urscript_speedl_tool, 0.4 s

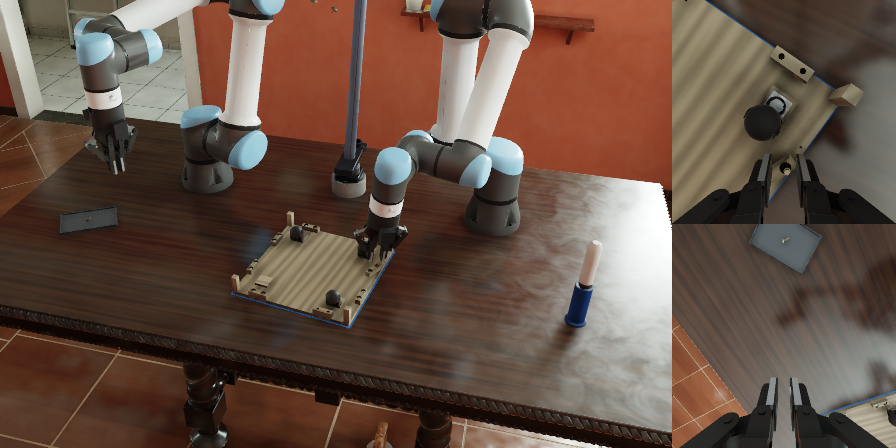R -508 799 1431, 0 100 0, 70 0 71, 11. L 105 1016 1378, -8 98 17, 98 5 21, 23. Camera 1075, 0 56 83, 100 -1 0

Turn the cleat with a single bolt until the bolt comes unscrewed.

speedl(in_tool([0.000, 0.000, 0.000, 0.00, 0.00, 0.00]), a=5) # right
rq_move(222) # right
speedl(in_tool([-0.010, -0.005, -0.001, -0.14, -0.10, 0.63]), a=5) # left
rq_move(186) # left
